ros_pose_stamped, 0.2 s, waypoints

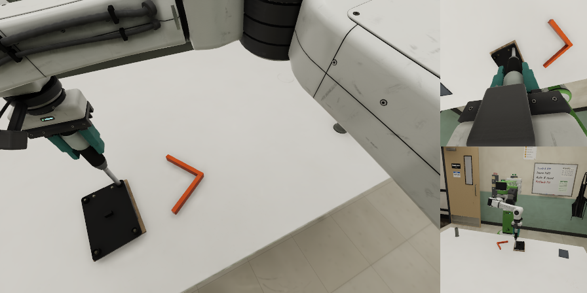R 848 309 187, 1 -1 -100, -13 -99 1, 37. Base. Head -25 52. Camera 510 163 506, 56 -26 -79, -42 -91 0
pose: {position: {x: 0.8483, y: 0.3090, z: 0.1871}, orientation: {x: 0.998, y: -0.064, z: 0.003, w: 0.004}}
gripper: {position: 0.0370}
base: {forward: 0.0000, left: 0.0000, turn_left: 0.000}
head: {pan: -0.436, tilt: 0.907}

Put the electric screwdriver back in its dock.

pose: {position: {x: 0.8478, y: 0.3090, z: 0.1834}, orientation: {x: 0.998, y: -0.065, z: 0.002, w: 0.003}}
gripper: {position: 0.0000}
base: {forward: 0.0000, left: 0.0001, turn_left: 0.000}
head: {pan: -0.435, tilt: 0.908}
